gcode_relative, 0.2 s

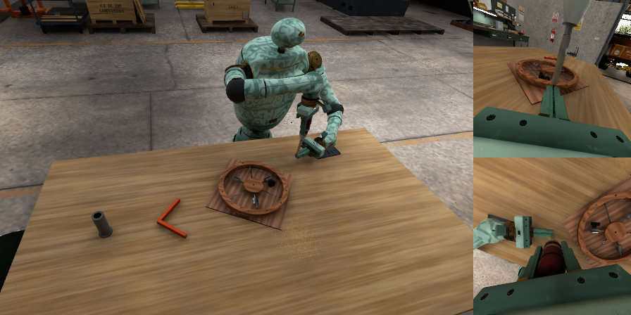R 508 -123 1001, 9 5 -99, 35 -94 -1, 35. L 504 -112 842, 7 -99 -9, -100 -7 0, 1. Base. Camera 1128 -873 1631, -62 41 -66, 50 86 6

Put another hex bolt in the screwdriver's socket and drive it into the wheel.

T1 G91 G1 X-0.3 Y1.7 Z-0.5 A0.2 B-0.2 C6.2 S24.7
T2 G91 G1 X0.3 Y0.1 Z0.5 A0.0 B0.0 C0.0 S0.4
